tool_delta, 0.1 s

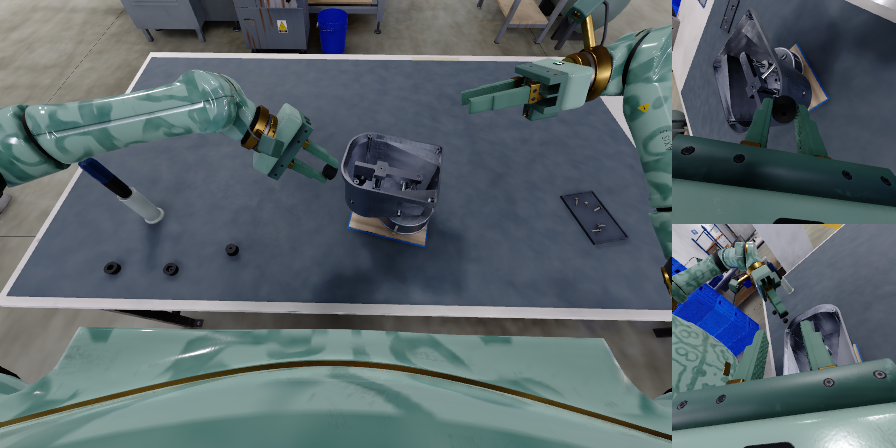R 214 263 355, -96 29 2, 14 40 90, 39. L -19 380 316, 75 66 -2, -62 69 -38, 27. Base. Head 1 62. Camera 1355, 0 89 46, 100 0 0

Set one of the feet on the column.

R511496524509522479505 L508458500522508507474 B500500500
